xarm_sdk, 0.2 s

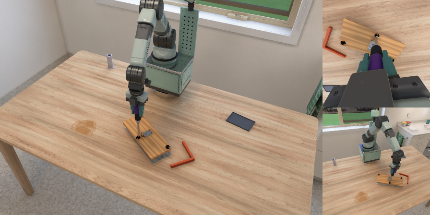R 507 69 241, 0 -1 -100, 5 -100 1, 30. Camera 1369 608 1160, -68 -32 -66, -44 90 1
arm.set_servo_cartesian([507.4, 69.0, 241.3, 179.4, -0.1, 2.7])
arm.set_gripper_position(274)

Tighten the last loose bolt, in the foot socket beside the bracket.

arm.set_servo_cartesian([507.0, 62.5, 233.3, 179.9, -0.4, 2.2])
arm.set_gripper_position(0)
